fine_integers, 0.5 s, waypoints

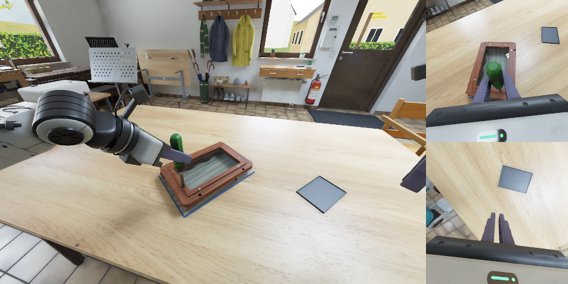R 369 -400 213, 0 1 -100, 59 -81 -1, 10. L 499 87 174, 55 -46 -70, -64 -77 0, 30. Base. Camera 159 0 445, 84 0 -55, 0 -100 0
36922,-39988,21282,-29829,-9642,6,1031,49927,8687,17411,25155,-9138,10596,2963,0,0,0

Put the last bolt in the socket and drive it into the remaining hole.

36914,-39986,21296,-29829,-9644,1,1031,49898,8767,16901,25177,-9150,10578,6,0,-1,-1
